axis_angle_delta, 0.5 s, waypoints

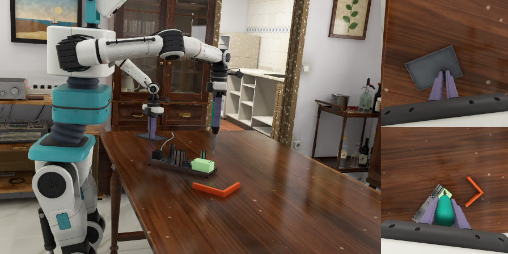R 558 -4 981, 1 0 -100, 0 -100 0, 37. L 304 546 775, 0 0 -100, 62 -79 0, 8. Base. Camera 319 -1539 1292, 9 97 -21, 99 -8 7

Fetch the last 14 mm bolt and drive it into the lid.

right position: 0.0 0.0 0.1; gripper: 0.0
left position: 0.0 -0.1 0.7; rotation: -0.04 -0.09 -1.00 0.5; gripper: 0.0
base: 0.0 0.0 0.0
